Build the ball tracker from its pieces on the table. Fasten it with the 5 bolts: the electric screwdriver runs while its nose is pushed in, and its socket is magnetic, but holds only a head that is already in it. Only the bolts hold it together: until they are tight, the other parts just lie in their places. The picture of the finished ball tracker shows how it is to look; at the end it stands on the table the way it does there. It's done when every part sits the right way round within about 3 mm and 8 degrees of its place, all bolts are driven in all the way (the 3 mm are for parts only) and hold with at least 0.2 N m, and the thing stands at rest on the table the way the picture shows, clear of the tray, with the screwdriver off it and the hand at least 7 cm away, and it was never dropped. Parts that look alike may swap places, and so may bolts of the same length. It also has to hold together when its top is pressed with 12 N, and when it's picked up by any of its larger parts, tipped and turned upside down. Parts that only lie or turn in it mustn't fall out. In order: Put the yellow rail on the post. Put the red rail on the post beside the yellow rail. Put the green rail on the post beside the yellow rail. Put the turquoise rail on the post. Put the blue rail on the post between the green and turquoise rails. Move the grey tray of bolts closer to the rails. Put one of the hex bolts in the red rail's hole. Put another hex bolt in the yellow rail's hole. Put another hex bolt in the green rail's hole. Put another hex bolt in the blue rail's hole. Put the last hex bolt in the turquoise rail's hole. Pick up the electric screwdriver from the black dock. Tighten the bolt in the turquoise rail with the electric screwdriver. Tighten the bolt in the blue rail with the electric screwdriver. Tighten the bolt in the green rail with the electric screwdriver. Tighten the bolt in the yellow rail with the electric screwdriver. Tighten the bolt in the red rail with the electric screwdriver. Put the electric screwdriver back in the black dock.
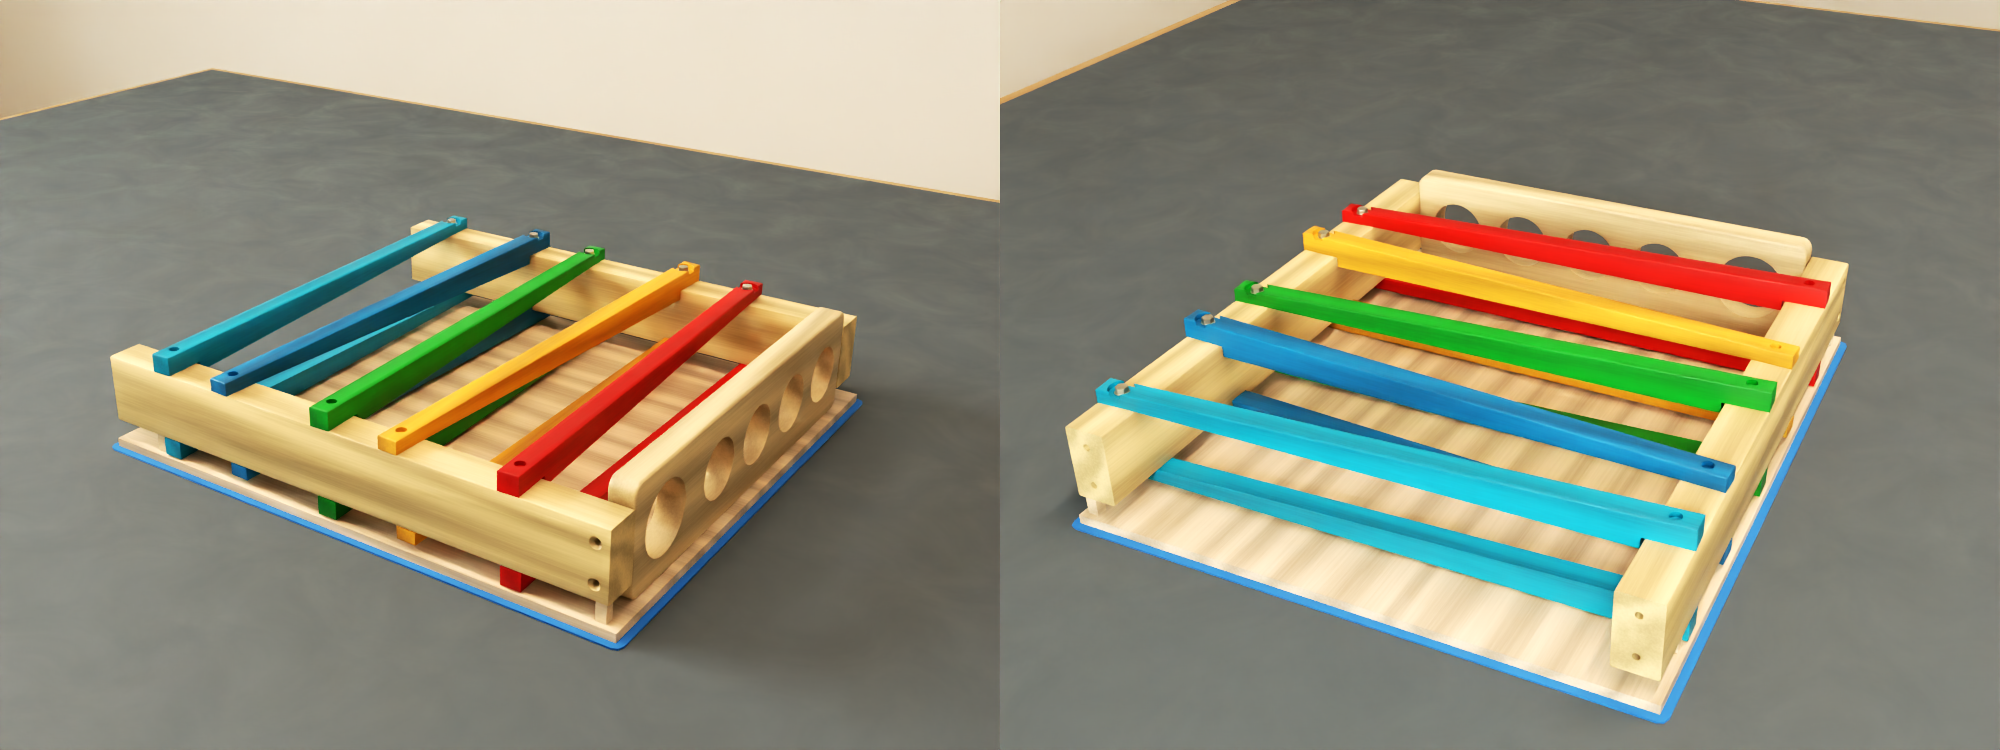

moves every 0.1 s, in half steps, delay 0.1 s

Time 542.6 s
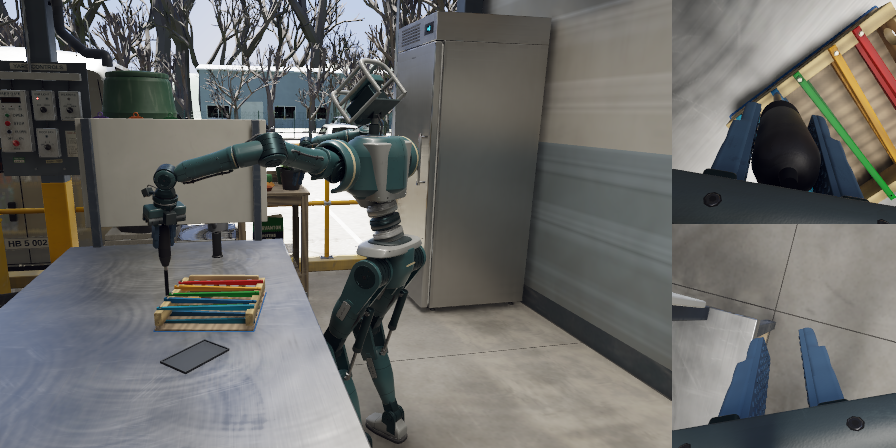C513 R452589849478593529576498565024e539526826 L374601603484597520575498566036e454528603

L500500500
L500502500
hold
L500502500
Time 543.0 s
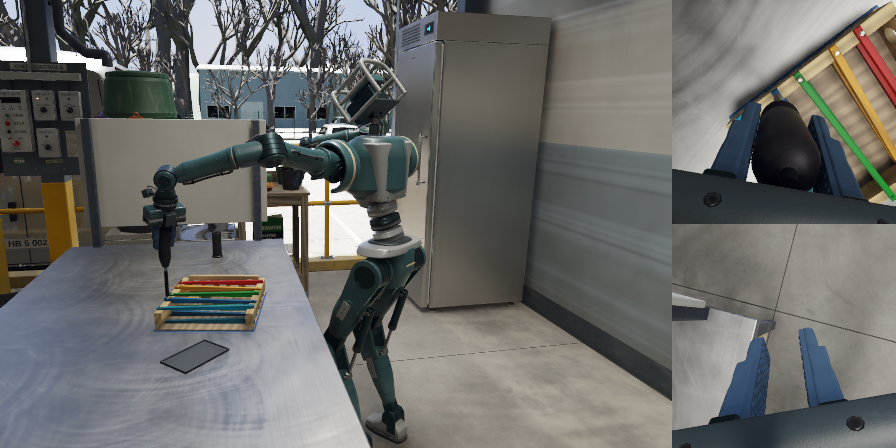C513 R452589849478593529576498565024e539526826 L374602603484597520575499566036e454528603

hold
L501502502
hold
hold
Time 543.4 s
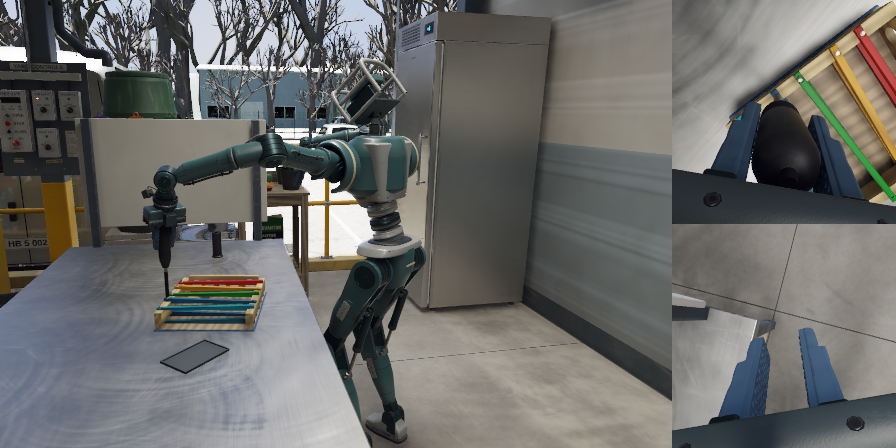C513 R452589849478593529576498565024e539526826 L374602603484597520575499567036e454529603

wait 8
L500504500
L500508500
L500510500
hold
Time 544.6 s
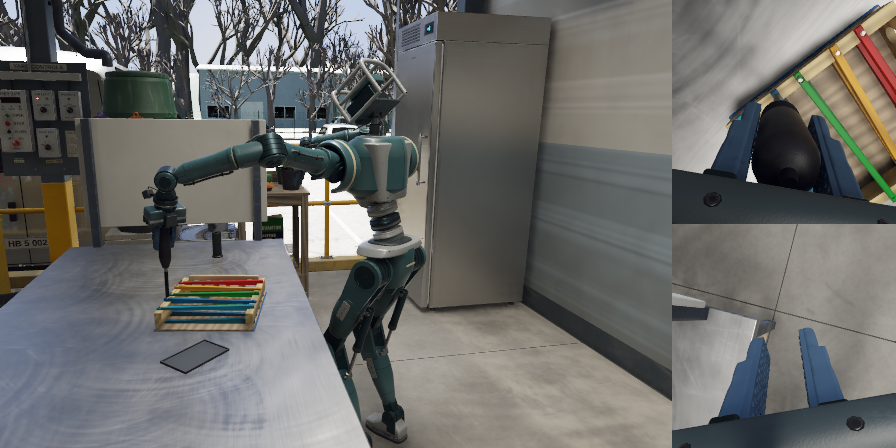C513 R452589849478593529576498565024e539526826 L374603603484597520575499566036e454528603

L500510500
hold
L500510500
L500512500
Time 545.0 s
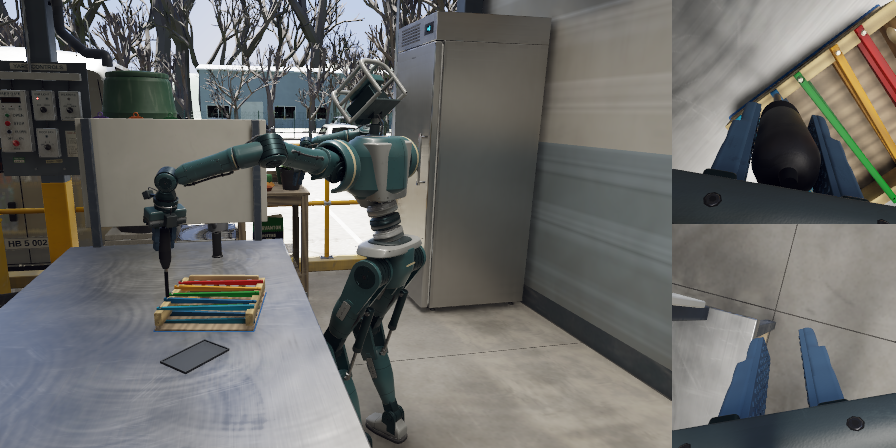C513 R452589849478593529576498565024e539526826 L374603603484597520575499567036e454529603

hold
hold
L498512501
hold
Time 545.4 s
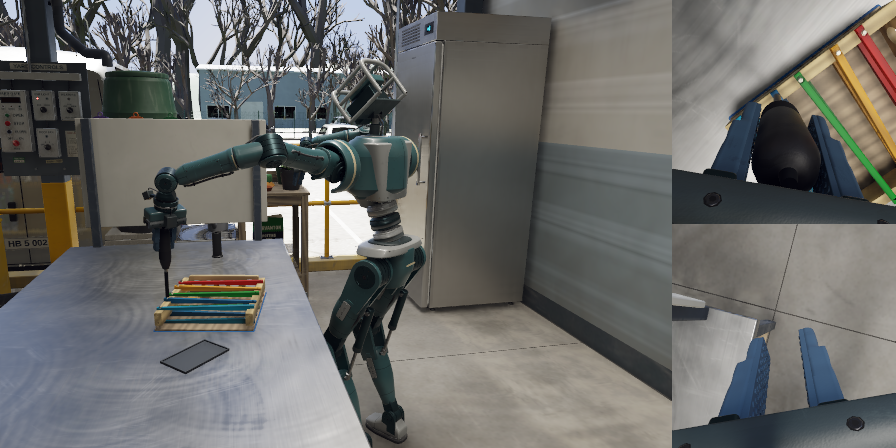C513 R452589849478593529576498565024e539526826 L374604603484597520575499567036e454529603

hold
L500512500
hold
L500512500
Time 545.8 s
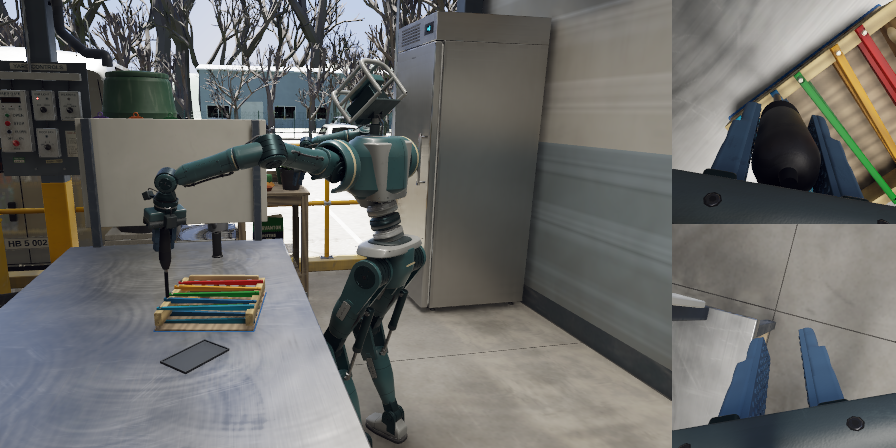C513 R452589849478593529576498565024e539526826 L374604603484597520575499567036e453529603

hold
L500514500
hold
hold
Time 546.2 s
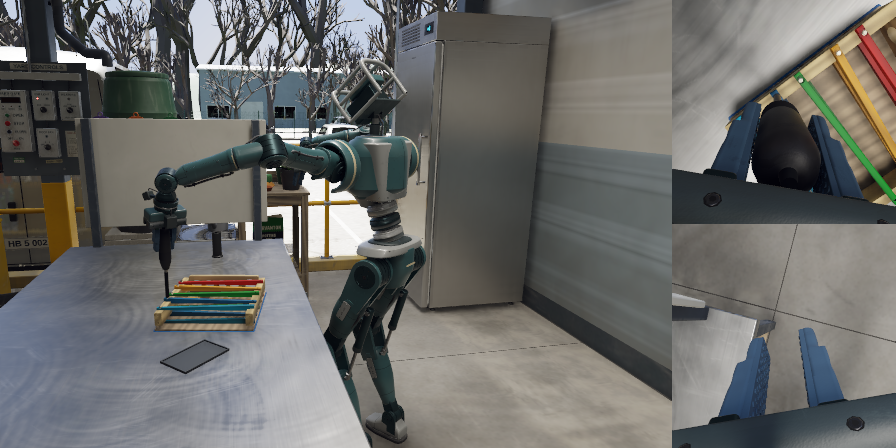C513 R452589849478593529576498565024e539526826 L374604603484597520575499567036e453529603

hold
hold
hold
hold
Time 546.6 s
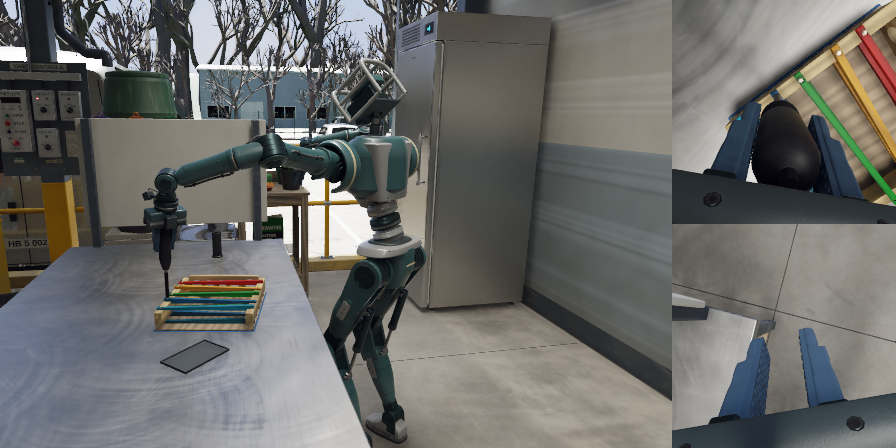C513 R452589849478593529576498565024e539526826 L374604603484597520575499567036e454529603

hold
L498514501
hold
hold
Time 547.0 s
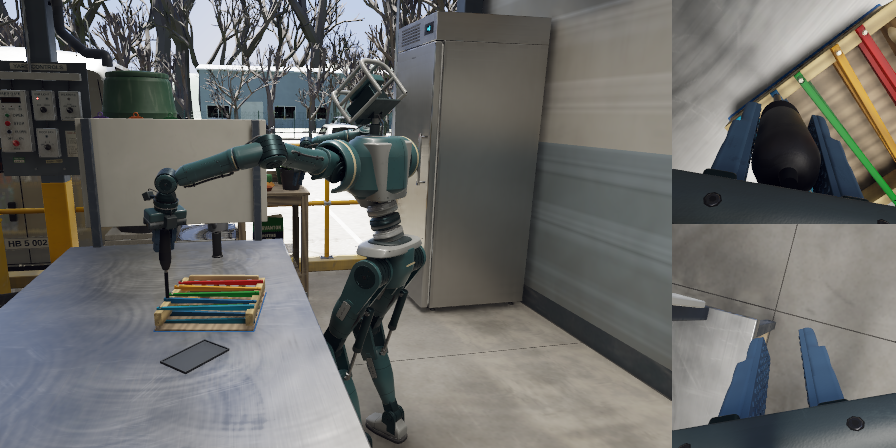C513 R452589849478593529576498565024e539526826 L374604603484597520575499567036e453529603

hold
hold
hold
hold
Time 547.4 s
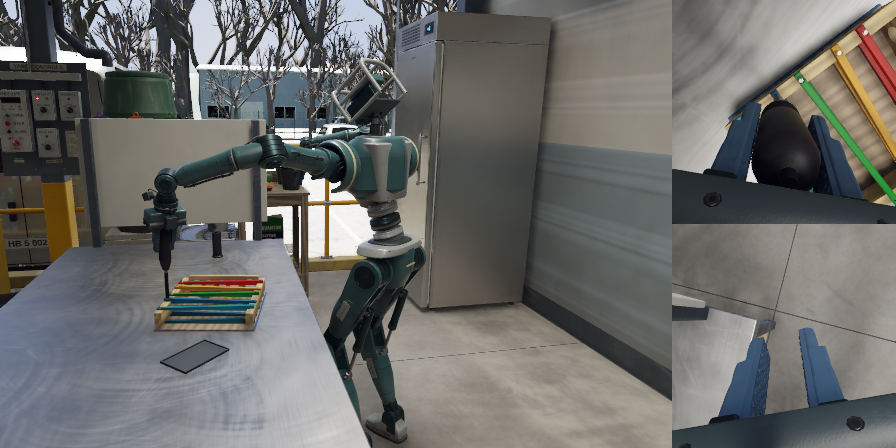C513 R452589849478593529576498565024e539526826 L374604603484597520575499567036e453529603

hold
L500514500
hold
hold
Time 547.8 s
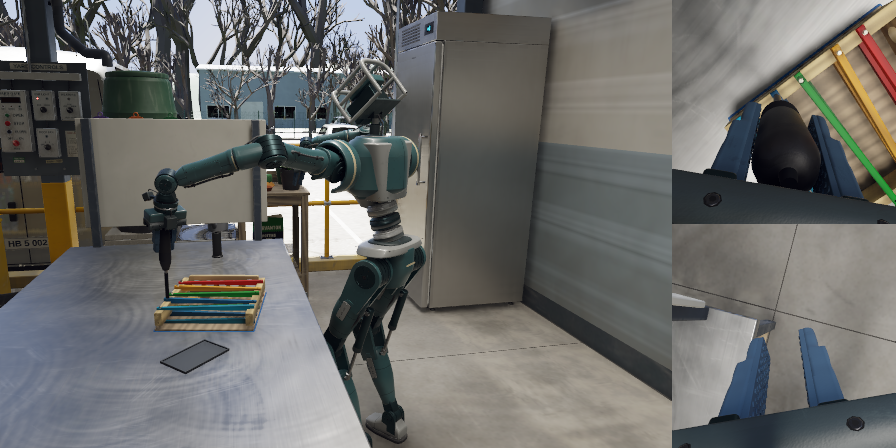C513 R452589849478593529576498565024e539526826 L374605603484597520575499567036e453529603

hold
hold
hold
hold
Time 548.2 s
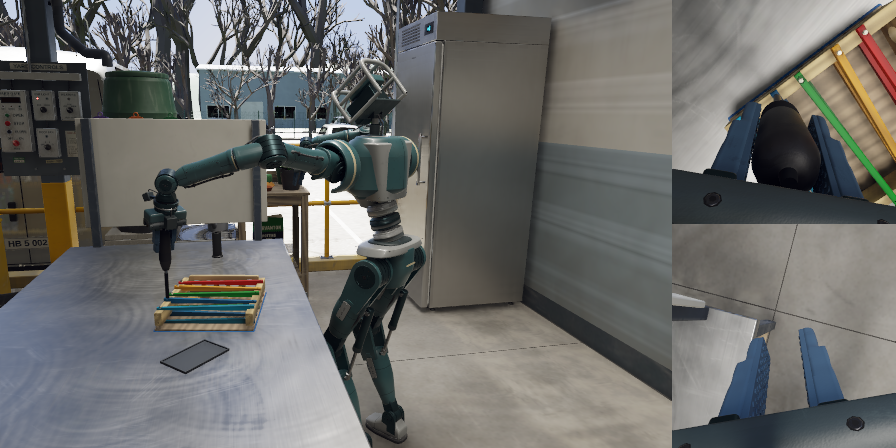C513 R452589849478593529576498565024e539526826 L374605603484597520575499567036e453529603

hold
hold
L500514500
hold
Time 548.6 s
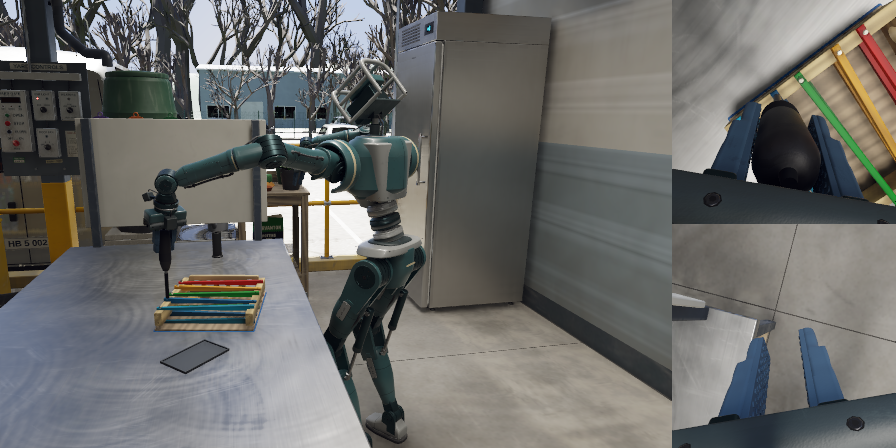C513 R452589849478593529576498565024e539526826 L374605603484597520575499567036e453529603

hold
hold
hold
hold
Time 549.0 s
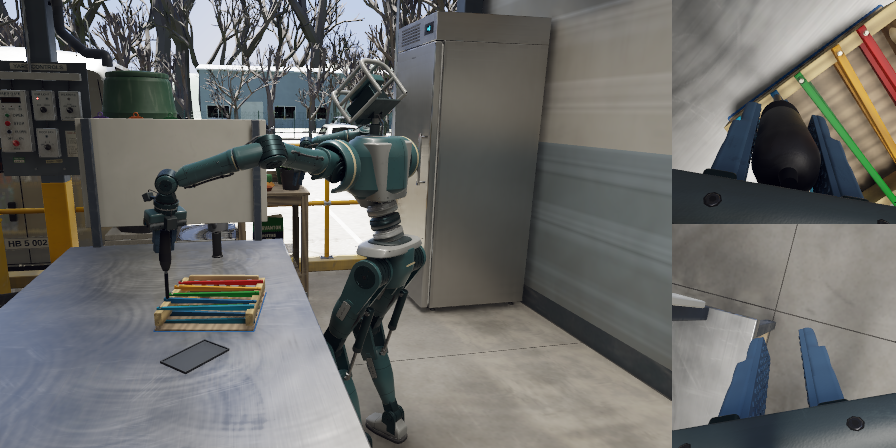C513 R452589849478593529576498565024e539526826 L374605603483597520574499567036e453529603

hold
L498514501
hold
hold
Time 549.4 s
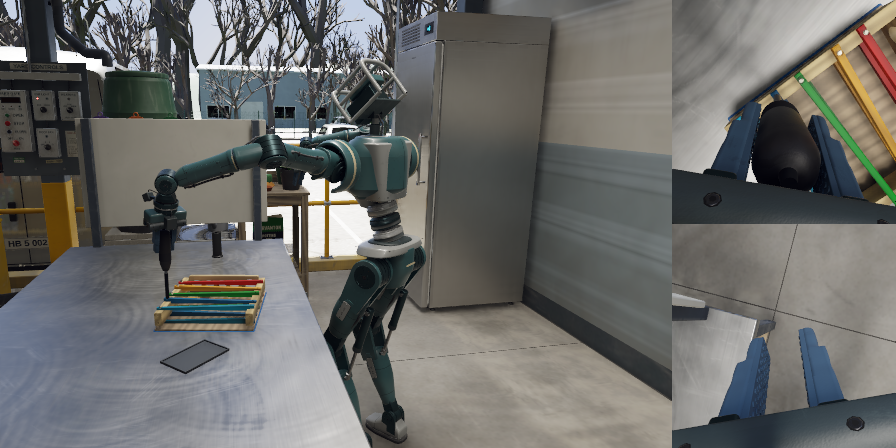C513 R452589849478593529576498565024e539526826 L374605603484597520575499567036e453530603

L500514500
hold
hold
Le492496506
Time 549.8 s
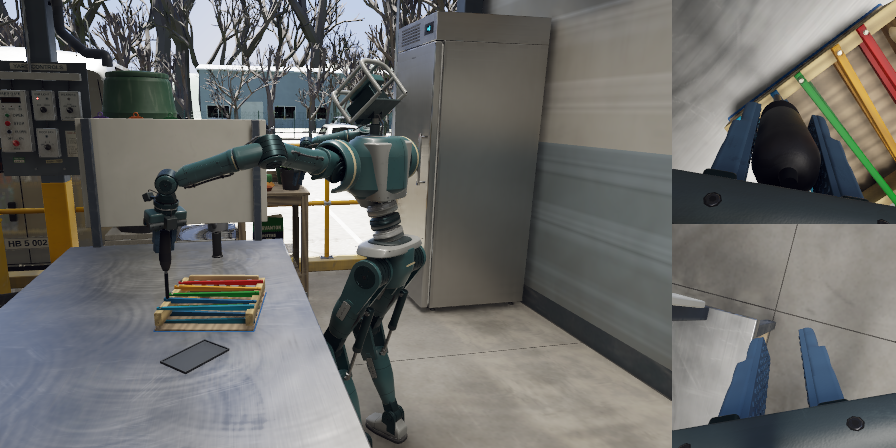C513 R452589849478593529576498565024e539526826 L374605603484597520575499567036e453530603

hold
hold
hold
hold
hold
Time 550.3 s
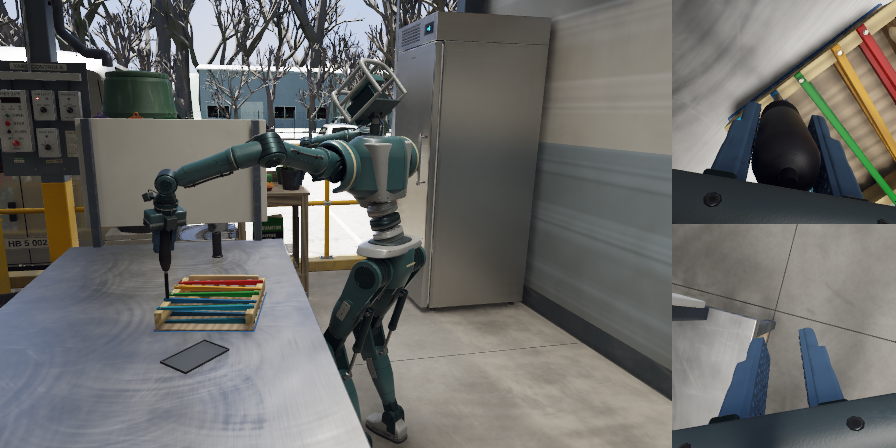C513 R452589849478593529576498565024e539527826 L374605603484597520575499567036e453528604

hold
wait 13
L500512500
L500508500
L500502500
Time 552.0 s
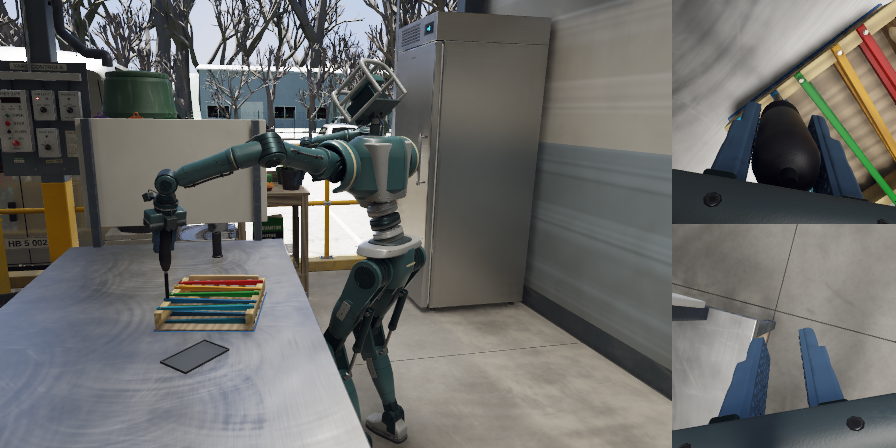C513 R452589849478593529576498565024e539527826 L374605603484597520575499567036e453528604

L501490502
L501480506
L502472513
L503466525
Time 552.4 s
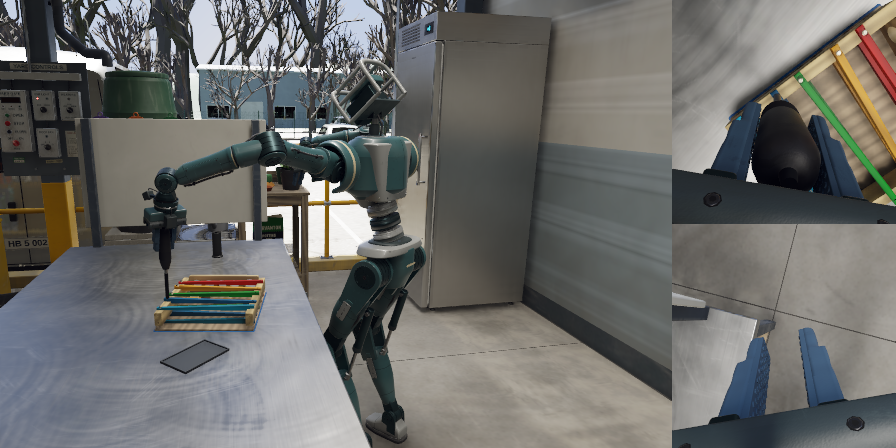C513 R452589849478593529576498565024e539527826 L374604603484597519575499566036e453527604

L507478537
L506492539
L505502533
L503506521
